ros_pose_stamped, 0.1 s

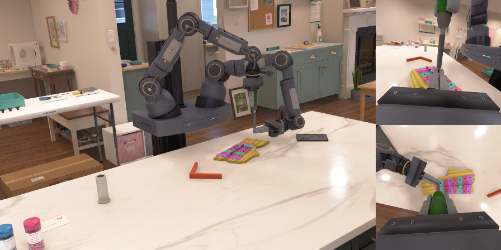R 402 138 987, -1 0 -100, 35 -94 0, 29. L 405 147 851, -20 -98 0, -98 20 1, 3. Base. Camera 1759 -1112 1434, -80 52 -28, 56 83 -7
right_pose: {position: {x: 0.4024, y: 0.1381, z: 0.9866}, orientation: {x: -0.984, y: -0.180, z: 0.003, w: 0.001}}
right_gripper: {position: 0.0291}
left_pose: {position: {x: 0.4048, y: 0.1468, z: 0.8510}, orientation: {x: 0.450, y: -0.547, z: 0.444, w: 0.549}}
left_gripper: {position: 0.0025}
base: {forward: 0.0000, left: 0.0000, turn_left: 0.000}

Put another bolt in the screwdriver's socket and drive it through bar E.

right_pose: {position: {x: 0.4028, y: 0.1401, z: 0.9864}, orientation: {x: -0.984, y: -0.180, z: 0.002, w: 0.004}}
right_gripper: {position: 0.0000}
left_pose: {position: {x: 0.4046, y: 0.1470, z: 0.8512}, orientation: {x: 0.449, y: -0.547, z: 0.444, w: 0.549}}
left_gripper: {position: 0.0002}
base: {forward: 0.0000, left: -0.0001, turn_left: 0.000}
